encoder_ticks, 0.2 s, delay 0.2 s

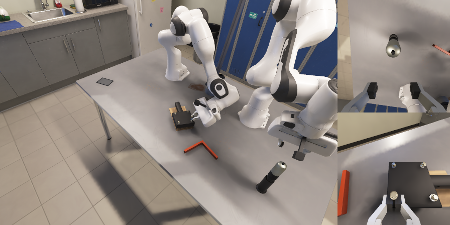R joints 54 41 19 105 -70 79 -33, 389 134 87, 72 -44 -54, -53 -85 0, 4. L joints -40 -18 4 146 2 52 -22, 405 603 282, 0 0 -100, 25 -97 0, 56. Camera 1023 556 841, -51 -51 -69, -72 69 2
2666,2519,2260,3239,1246,2943,1668,4,1597,1841,2097,3710,2069,2639,1798,56

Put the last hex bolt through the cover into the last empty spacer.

2667,2523,2259,3237,1245,2941,1670,0,1597,1841,2097,3710,2069,2639,1798,56
